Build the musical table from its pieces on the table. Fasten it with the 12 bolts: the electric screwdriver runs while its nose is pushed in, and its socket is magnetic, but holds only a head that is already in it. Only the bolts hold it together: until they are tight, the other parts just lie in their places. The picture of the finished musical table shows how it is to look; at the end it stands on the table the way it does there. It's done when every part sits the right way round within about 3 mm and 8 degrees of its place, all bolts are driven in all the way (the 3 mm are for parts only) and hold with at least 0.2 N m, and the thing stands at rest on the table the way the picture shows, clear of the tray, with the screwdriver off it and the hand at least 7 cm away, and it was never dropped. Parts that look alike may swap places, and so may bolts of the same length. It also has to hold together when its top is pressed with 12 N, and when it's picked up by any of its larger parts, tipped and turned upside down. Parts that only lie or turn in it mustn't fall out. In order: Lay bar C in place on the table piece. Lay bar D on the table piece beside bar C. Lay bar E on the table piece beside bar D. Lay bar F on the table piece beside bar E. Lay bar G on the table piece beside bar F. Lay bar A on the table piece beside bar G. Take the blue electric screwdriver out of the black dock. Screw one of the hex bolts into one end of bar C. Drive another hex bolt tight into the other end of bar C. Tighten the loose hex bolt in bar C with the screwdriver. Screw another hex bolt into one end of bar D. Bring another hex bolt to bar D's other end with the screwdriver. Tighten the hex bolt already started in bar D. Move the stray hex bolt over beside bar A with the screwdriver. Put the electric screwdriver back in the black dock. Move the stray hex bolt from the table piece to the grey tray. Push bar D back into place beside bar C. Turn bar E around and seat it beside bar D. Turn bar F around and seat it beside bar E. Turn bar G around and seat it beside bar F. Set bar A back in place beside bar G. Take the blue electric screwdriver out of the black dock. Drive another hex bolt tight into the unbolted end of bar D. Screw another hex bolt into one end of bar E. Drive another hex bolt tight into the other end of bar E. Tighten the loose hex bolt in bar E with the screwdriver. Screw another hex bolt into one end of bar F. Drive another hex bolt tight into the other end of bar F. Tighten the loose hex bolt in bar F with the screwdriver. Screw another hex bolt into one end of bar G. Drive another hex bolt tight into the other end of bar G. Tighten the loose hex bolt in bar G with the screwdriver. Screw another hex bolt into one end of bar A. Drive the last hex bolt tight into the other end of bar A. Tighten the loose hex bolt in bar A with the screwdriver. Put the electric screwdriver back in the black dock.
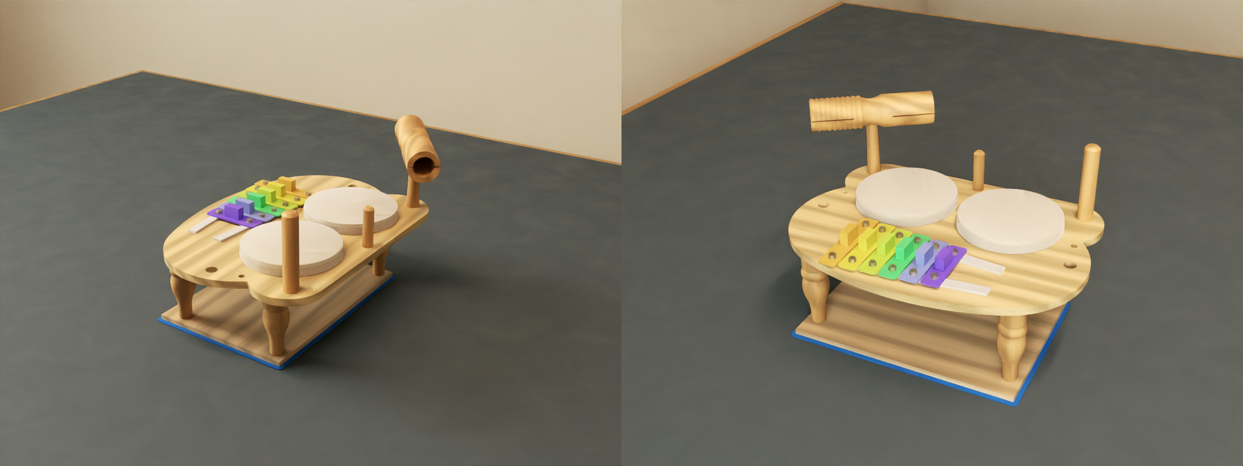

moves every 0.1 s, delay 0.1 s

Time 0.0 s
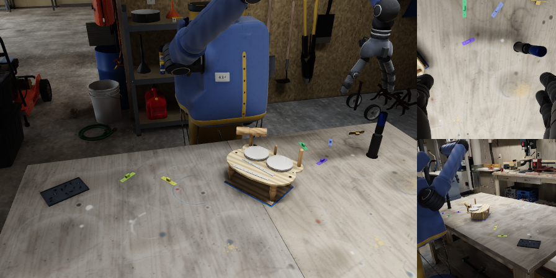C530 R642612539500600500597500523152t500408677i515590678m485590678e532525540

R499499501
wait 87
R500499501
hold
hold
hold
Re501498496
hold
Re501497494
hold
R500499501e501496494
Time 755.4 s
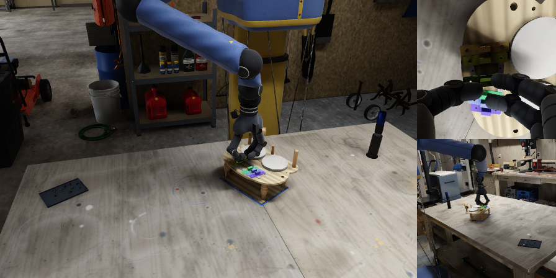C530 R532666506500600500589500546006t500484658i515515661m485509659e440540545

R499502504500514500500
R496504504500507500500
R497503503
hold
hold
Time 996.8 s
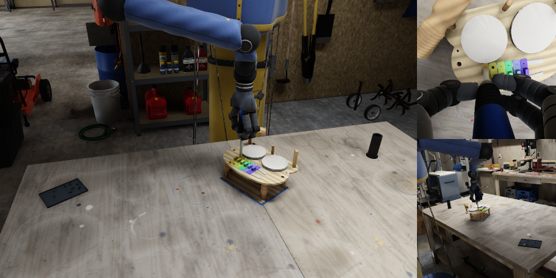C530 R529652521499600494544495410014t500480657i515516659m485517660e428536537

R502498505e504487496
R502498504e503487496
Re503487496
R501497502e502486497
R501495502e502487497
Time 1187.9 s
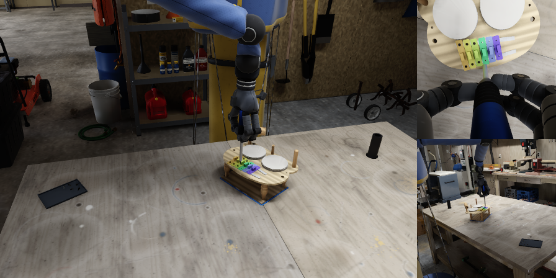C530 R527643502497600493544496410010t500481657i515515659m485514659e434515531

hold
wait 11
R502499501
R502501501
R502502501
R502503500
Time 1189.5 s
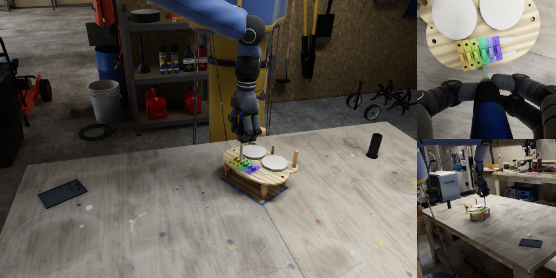C530 R527645502497600494544496410010t500481657i515515659m485514659e435515531

R502503500
R502503500
R503503500i500486492
R503503501
R502503501
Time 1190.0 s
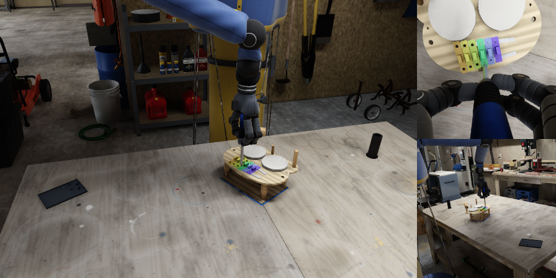C530 R528647501497600494544496410010t500481657i515515659m485514659e436517531

R501503501
R501503501
hold
R502500501
R502500501
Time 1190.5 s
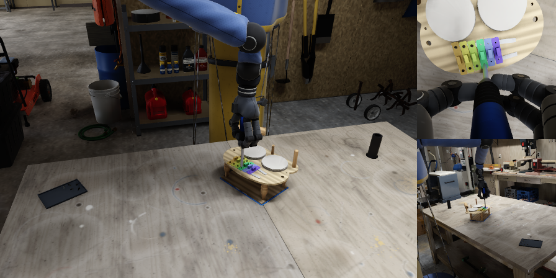C530 R528649501497600494544496410010t500481657i515515659m485514659e436519531

R502501501
hold
R501498501
hold
hold
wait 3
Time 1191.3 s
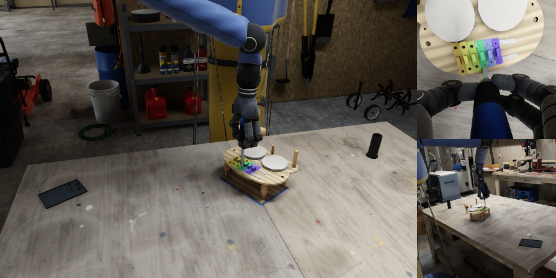C530 R528649501497600494544496410010t500481657i515514659m485514659e436519531

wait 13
R502499500
hold
R502500502
hold
hold
R500499502
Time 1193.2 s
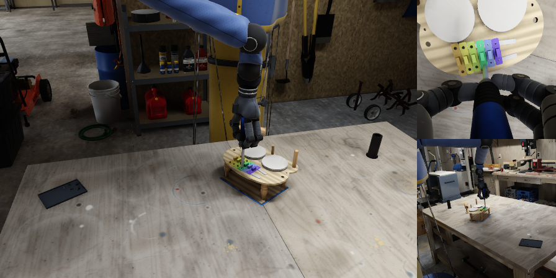C530 R529650501496600493544496410010t500481657i515515659m485514659e437519531

hold
R500499500
hold
R501499500
hold
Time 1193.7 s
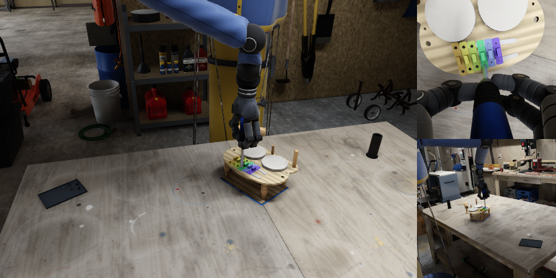C530 R528650501497600494544496410010t500481657i515514659m485514659e436519531

R502499500
R502499500
R502499501
R501499502
hold
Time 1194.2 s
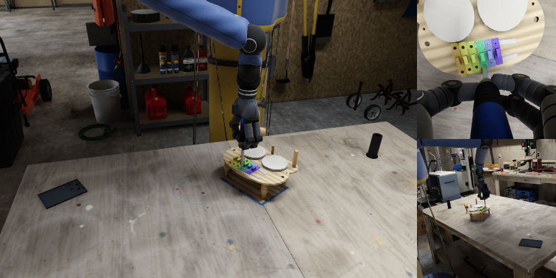C530 R528650501497600494544496410010t500481657i515514659m485514659e437520531

hold
hold
Re487558514
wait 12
R502499502
R502500502
R501501501
R500502501
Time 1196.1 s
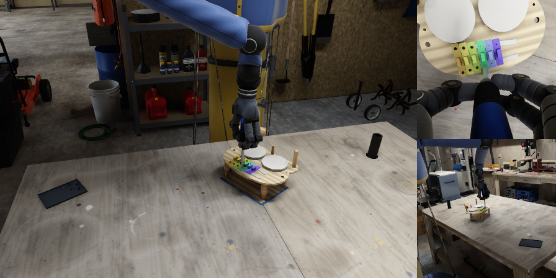C530 R528651502497600493544496410010t500481657i515514659m485514659e436520531

R500504501
R501504500
R501503500
R502502501500500501500
R502502502
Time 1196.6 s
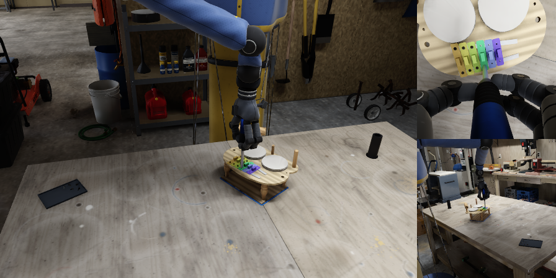C530 R528651502496600494544496410010t500481657i515514659m485514659e437521531

hold
hold
R500502501
R500502500
hold
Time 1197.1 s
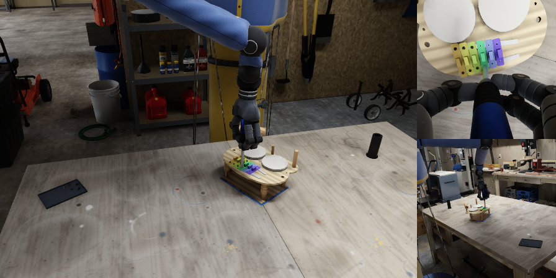C530 R528652502496600493544496410010t500481657i515514659m485514659e437521531

R500501500
hold
R500502500
hold
R501502501
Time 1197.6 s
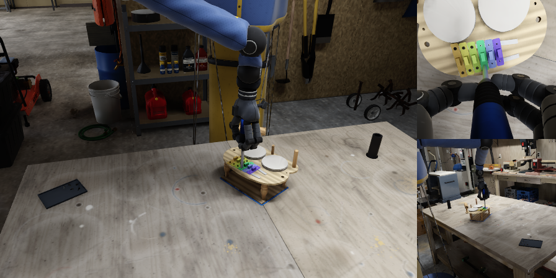C530 R528652502496600494544496410010t500481657i515514659m485513659e437521531

hold
hold
hold
hold
hold
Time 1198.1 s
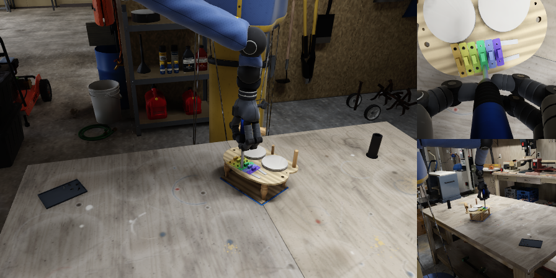C530 R528652502496600494544496410010t500481657i515514659m485514659e437521531

hold
hold
hold
hold
hold
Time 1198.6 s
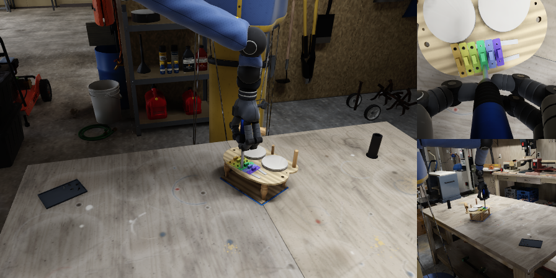C530 R528652502496600494544496410010t500481657i515514659m485514659e437521531

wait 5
R501500501
hold
R501499500
R501498500
R501498500
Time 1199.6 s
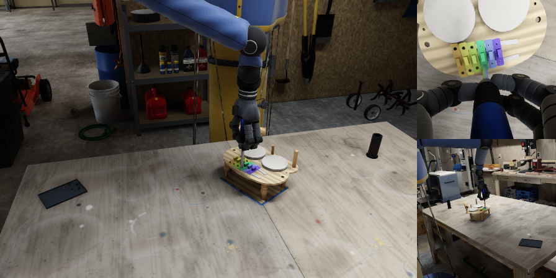C530 R528651502496600494544496410010t500481657i515514659m485513659e437521531

R502497500
R502496500
R502495500
R501494501
R501494501
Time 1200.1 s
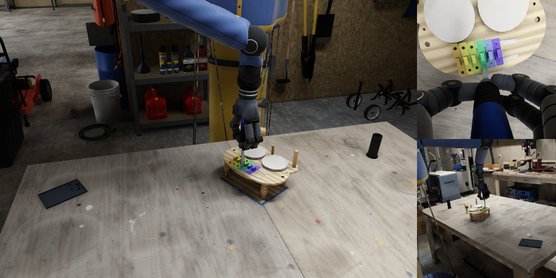C530 R529651501496600494544496410010t500481657i515514659m485514659e437521531

hold
hold
hold
hold
hold
R501498501
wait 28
Ri500486492
hold
hold
hold
hold
hold
hold
hold
hold
hold
R501496501
R499487501
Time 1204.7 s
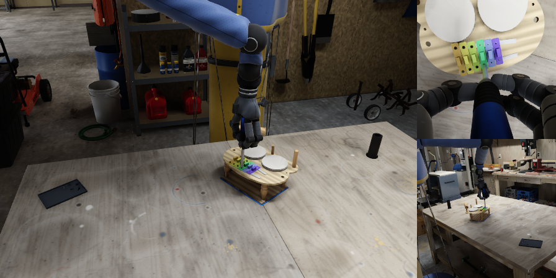C530 R528650501496600494544496410010t500481657i515514659m485514659e437520531

R493479501500501500500
R480481501500503500500e479487504
R466488501500504500500
R455496500500505500500
R452502501501507500500e459499514
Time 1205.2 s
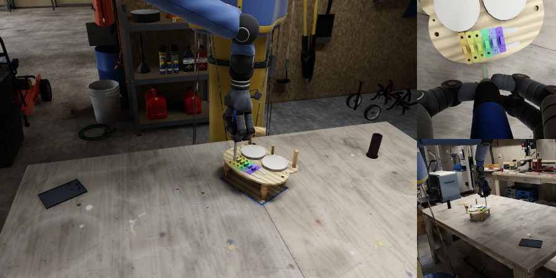C530 R519643502496600493540495409010t500481657i515514659m485514659e428515533

R452504502501508500500
R454504503500509500500
R455505502500509501500e464501518
R454506502500509501500
R454506502500510501500
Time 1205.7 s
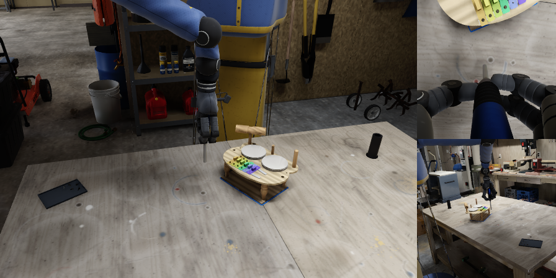C530 R493646502495600494526496404010t500481657i515514659m485514659e406515542

R454507504500511500500e465504521
R454504500499512500500
R453504498500512500500
R452505499500511500500e470502522
R452505500500511501500
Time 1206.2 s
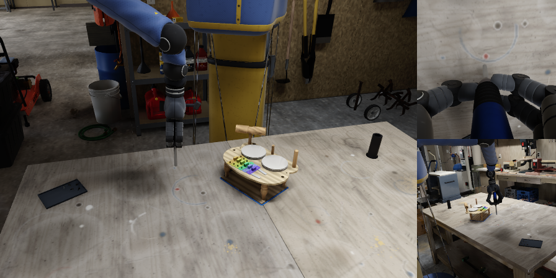C530 R466650502494600495505496400010t500481657i515514659m485514659e387516554

R453503500499512501500
R452502499499513500500e473500523
R453504499500512500500
R453506500500511500500
R453505500500511500500e479503523
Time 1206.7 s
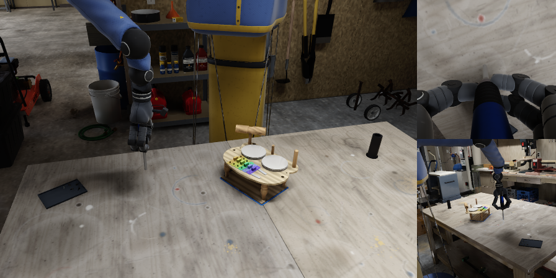C530 R439653502493600497483495402010t500481657i515514659m485514659e372517566

R452504501500512501500
R452504502499512501500
R452506503499511500500e481504522
R452503501499510500500
R452503499500509501500
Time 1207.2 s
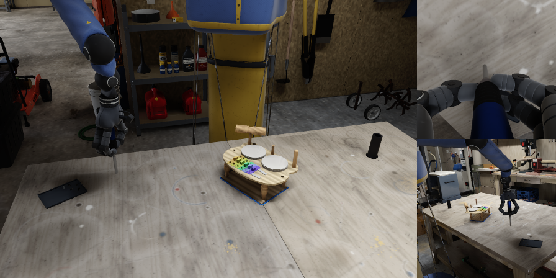C530 R410658502493600498460495408010t500481657i515514659m485514659e359518581

R451504499500509501500e489503515
R453506500499509500500
R453505503499508500500e489503515
R455504504499507501500
R460504502500506501500
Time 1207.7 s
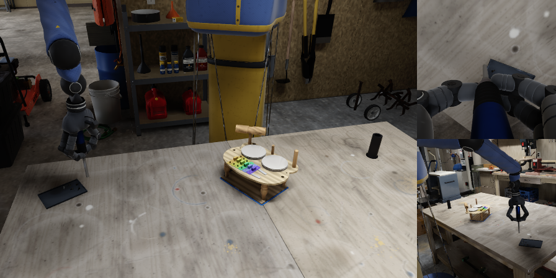C530 R385661502493600499447495416010t500481657i515514659m485514659e354519588

R468505501500504500500
R480508501
R492508502499501501500e502506499
R499503501
hold
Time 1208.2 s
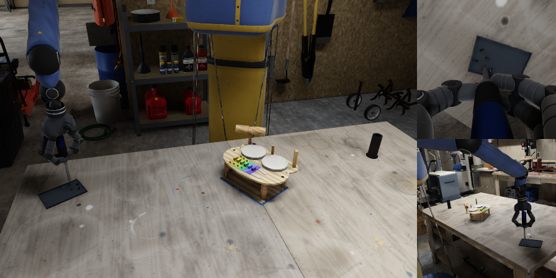C530 R370666503492600499441495419010t500481657i515514659m485514659e352521592

hold
R501497501500500500500
R501498501
hold
hold
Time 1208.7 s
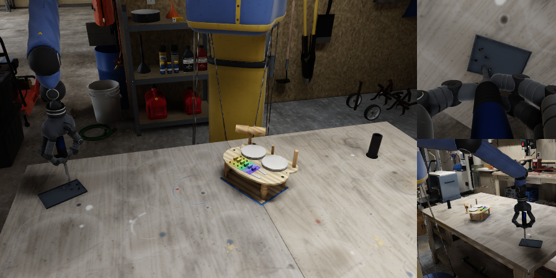C530 R370666503492600499441495419010t500481657i515514659m485514659e352521592

hold
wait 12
R502499499
R503500498
R504500497
R504500498
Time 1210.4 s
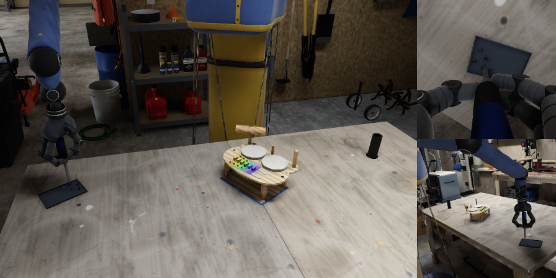C530 R370667502492600499441495419010t500481657i515514659m485514659e352522591

R504501499
R504502499
R504502498
R503502498
R503502498
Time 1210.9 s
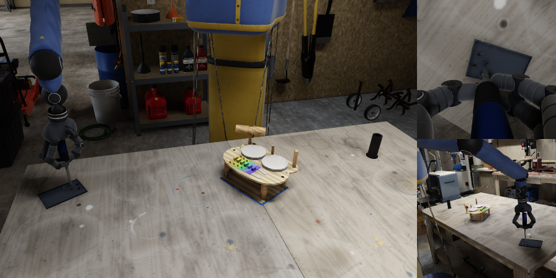C530 R371669501492600499441495419010t500481657i515514659m485514659e354523590

R502502499
R502501500
R501501501
R501501501
hold
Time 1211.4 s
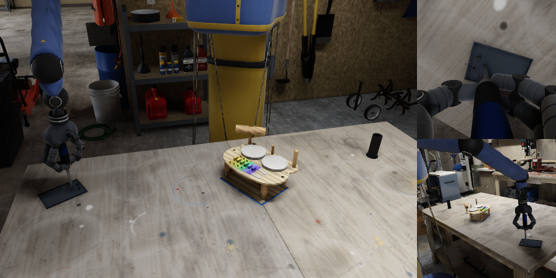C530 R372671500492600499441495419010t500481657i515514659m485514659e355525589

R502499500
R501499500
R501499501
R502499502
R502499502
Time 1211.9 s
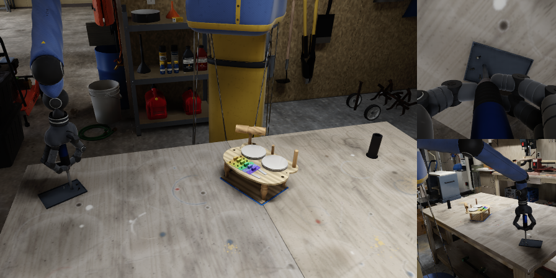C530 R372672500492600499441495419010t500481657i515514659m485514659e355525588

R501499501
R501497501
hold
hold
hold
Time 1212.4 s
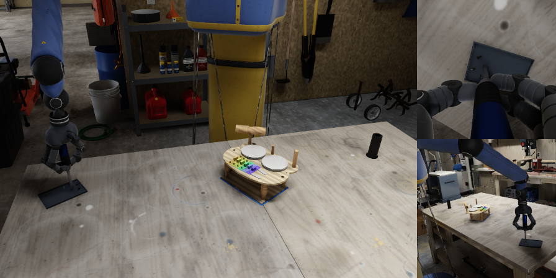C530 R372672500492600499441495419010t500481657i515514659m485514659e355526589

hold
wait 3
R501499501
R501500501
R500500499500499500500
R499500497500498500500
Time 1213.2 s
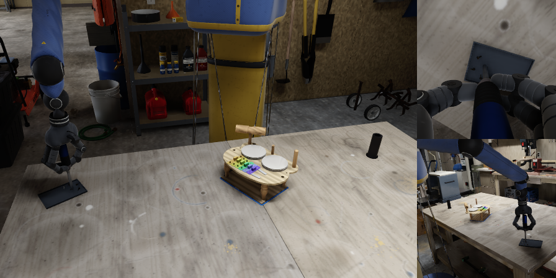C530 R372673500492600499441495419010t500481657i515514659m485514659e355526588

R497500494500495500500
R494500490500490500500
R492499487500484500500
R492499485500479500500
R491499484499476500500e509497486
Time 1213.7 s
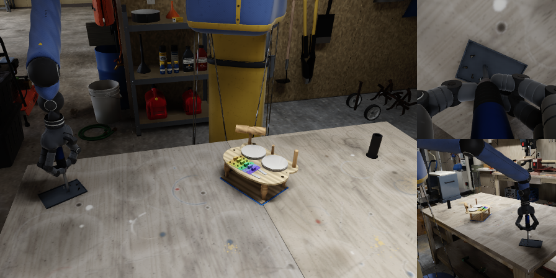C530 R369673496493600499454496411010t500481657i515514659m485513659e357525586

R490499484499475500500
R490498484499474500500
R491500485499475500500
R491500483499476500500
R493498481499479501500e517500480
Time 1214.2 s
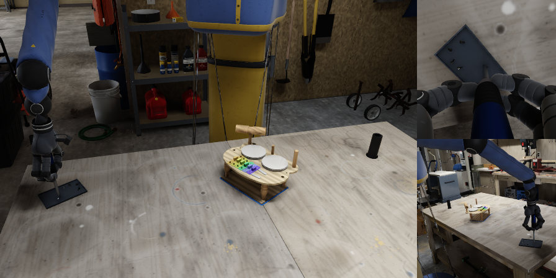C530 R364673487496600496499495400010t500481657i515514659m485513659e361523580

R495498482499485501500
R498498487499493501500
R499499493
R499498494
R499499496
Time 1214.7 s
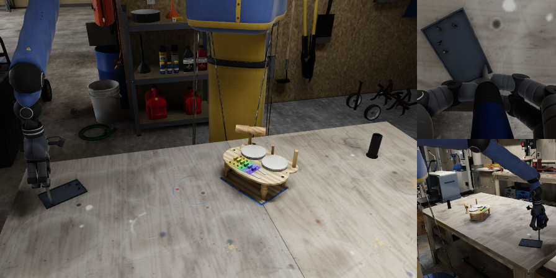C530 R361673479497600494522495402010t500481657i515514659m485513659e366522573

R499498496500500500500
R499498497
hold
hold
hold
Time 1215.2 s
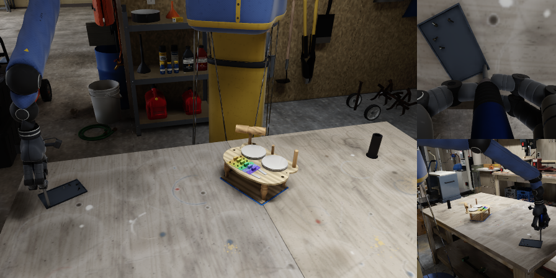C530 R359673477497600495522496402010t500481657i515514659m485513659e368523572

hold
hold
R502496500
R502493501499502500500
R501490502499506500500
R500490503500511500500
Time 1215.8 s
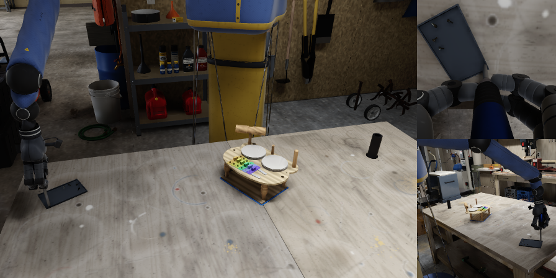C530 R360672477496600494519495402010t500481657i515514659m485513659e367522573

R502492504500517500500
R503495504500522500500
R502497505500524500500
R501497505500525500500e504510498
R502497505500526500500
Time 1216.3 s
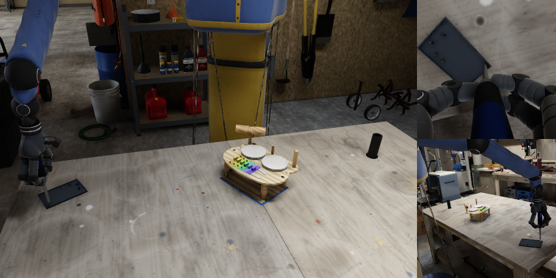C530 R360670478495600496482495402010t500481657i515514659m485513659e365524575

R502496504500526500500
R502497505500526500500
R502497504501525500500
R503498503501525500500e508510494
R502498504499524499500
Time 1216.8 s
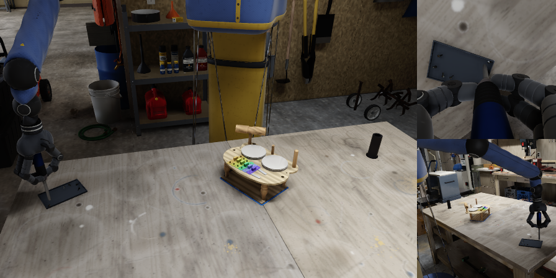C530 R360669480494600499441496419010t500481657i515514659m485513659e365528576

R500498508496523497500
R497499513491521494500
R496501517487519492500
R496501519484517491500e466511558
R499501519482517491500
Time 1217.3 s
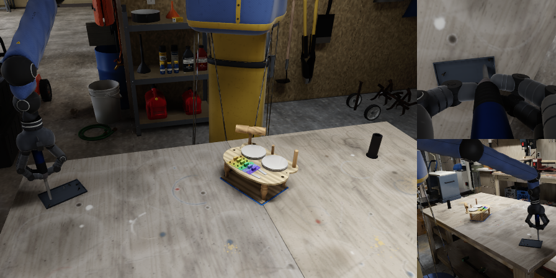C530 R359670485500599490413495452010t500481657i515514659m485513659e355532591

R500502519481517492500
R502504520480517494500
R504503517482515495500
R506504514485512497500e491520545
R506504510487510498500e497526539
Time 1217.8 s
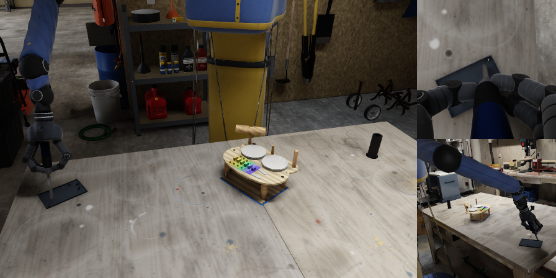C530 R359672493503591458402496483010t500481657i515514659m485513659e341539624

R505505510488509498500e499528538
R506505511487510499500e501527537
R508505511486511500500
R511507512484513501500
R513509511482515502500
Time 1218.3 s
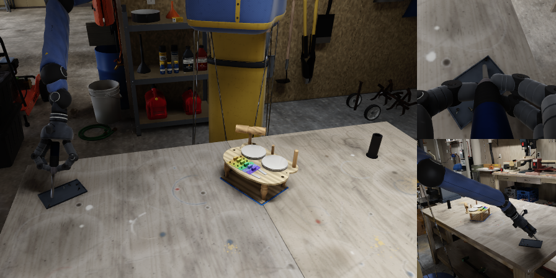C530 R361676498495579439400497505010t500481657i515514659m485513659e340551643

R515511511481516503500
R515513509481516504500
R516514507482516506500
R515514505483515506500e532554499
R514512505486513506500e536556500
